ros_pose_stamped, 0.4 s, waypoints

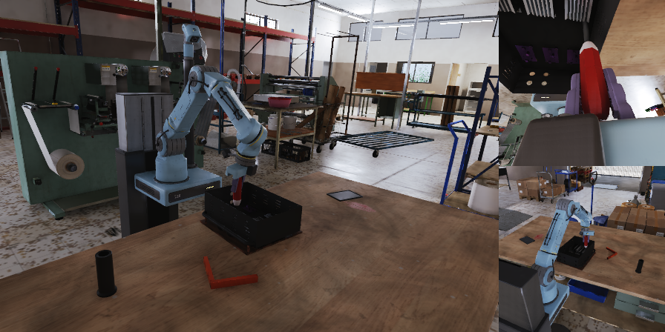R 584 -54 184, -20 -6 -98, 25 -97 0, 27. Base. Camera 1338 -778 559, -67 69 -28, 70 71 4
pose: {position: {x: 0.5838, y: -0.0544, z: 0.1837}, orientation: {x: 0.986, y: 0.126, z: -0.106, w: 0.015}}
gripper: {position: 0.0267}
base: {forward: 0.0000, left: 0.0000, turn_left: 0.000}

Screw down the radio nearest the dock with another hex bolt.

pose: {position: {x: 0.5834, y: -0.0544, z: 0.1795}, orientation: {x: 0.986, y: 0.127, z: -0.104, w: 0.013}}
gripper: {position: 0.0003}
base: {forward: 0.0000, left: -0.0001, turn_left: 0.000}
